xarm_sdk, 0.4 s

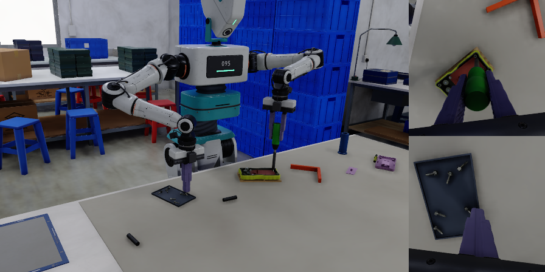R 361 -332 789, 0 0 -100, 3 100 0, 0. L 407 88 943, 0 0 -100, 88 47 0, 32. Base. Camera 1413 -984 1401, -78 54 -31, 56 83 3
right.set_servo_cartesian([361.2, -332.0, 789.4, -179.9, 0.1, 178.4])
right.set_gripper_position(0)
left.set_servo_cartesian([407.1, 88.3, 943.1, -180.0, 0.1, 118.3])
left.set_gripper_position(213)
base.move(0.0, 0.0, 0.0)

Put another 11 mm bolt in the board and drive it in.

right.set_servo_cartesian([359.8, -331.7, 784.9, -180.0, 0.0, 178.4])
right.set_gripper_position(10)
left.set_servo_cartesian([407.1, 88.2, 944.0, -180.0, 0.1, 118.3])
left.set_gripper_position(1)
base.move(-0.1, 0.0, 0.0)
